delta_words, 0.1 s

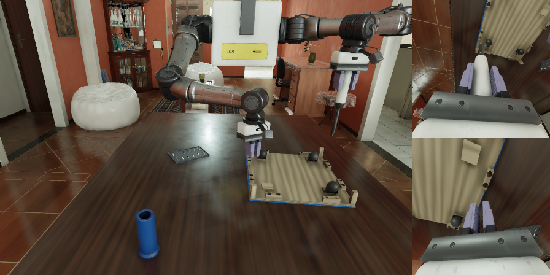R 157 368 754, 3 100 -4, -92 1 -40, 10. L 448 157 816, 0 100 0, -100 0 1, 30. Base. Camera 466, 0 39 92, 100 -1 0

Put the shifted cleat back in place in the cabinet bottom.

R left 11 up 5 near 32 tipnear 2 ccw 16 tipright 1 L left 48 up 1 tipaway 0 close 29 B500500500
